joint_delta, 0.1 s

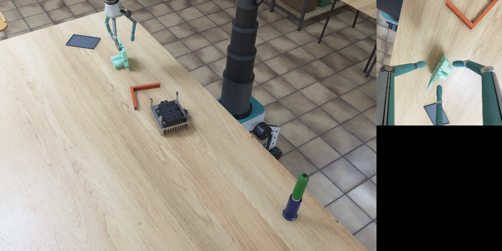R joints 66 45 -86 103 76 -84 66, 530 -206 137, -10 1 -99, 98 -15 -10, 77, tips 0 -45 199, 39 23 199, -39 23 199. Torso joints 487. Base. Camera 1095 1188 1141, -38 -58 -72, -84 54 1

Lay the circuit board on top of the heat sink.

R476501492501473525504501t500500500i500500500m500500500 B500500500
